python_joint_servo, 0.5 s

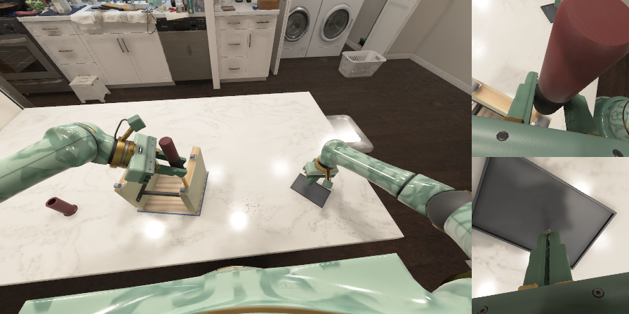R joints 37 48 -55 79 84 -84 -129, 439 -366 36, 1 4 -100, 7 100 4, 2. L joints 53 60 -61 123 112 -58 -19, 387 112 304, 9 -77 -63, -99 -12 0, 29. Torso joints 410. Base. Camera 118 -8 680, 60 -6 -79, -11 -99 0
right.servo_j([0.638, 0.846, -0.960, 1.370, 1.458, -1.458, -2.248])
right.gripper.move(0.002)
left.servo_j([0.922, 1.048, -1.056, 2.155, 1.946, -1.010, -0.330])
left.gripper.move(0.029)
torso.move(0.410)
base.move(0.000, 0.000, 0.000)

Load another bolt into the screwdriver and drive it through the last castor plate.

right.servo_j([0.545, 0.853, -0.819, 1.538, 1.596, -1.303, -1.711])
right.gripper.move(0.000)
left.servo_j([1.044, 0.980, -1.059, 2.200, 1.797, -0.999, 0.043])
left.gripper.move(0.000)
